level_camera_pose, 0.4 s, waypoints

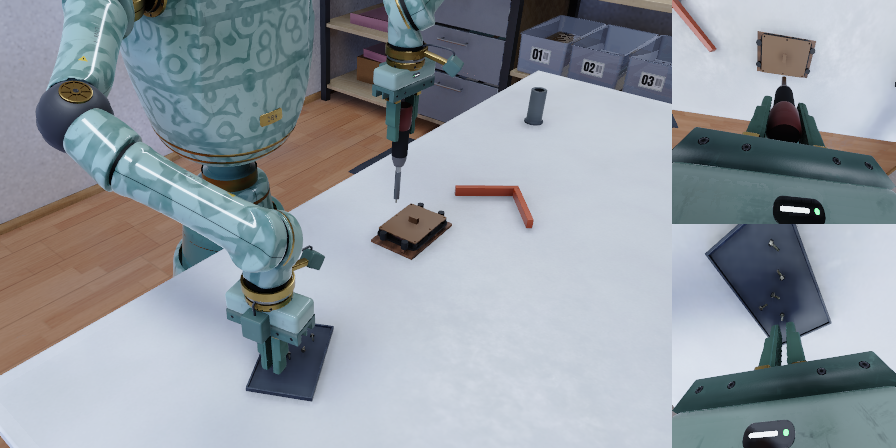R -87 652 631, 0 100 0, 89 0 -46, 8. L 115 478 1017, 0 100 0, -69 0 -72, 34. Base. Camera 1446, 0 55 83, 100 0 0
R478663408500600500589500454008 L529620504500600500431500428034 B500500500

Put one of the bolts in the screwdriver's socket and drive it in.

R478664408500600500589500454009 L529624505500600500433500426025
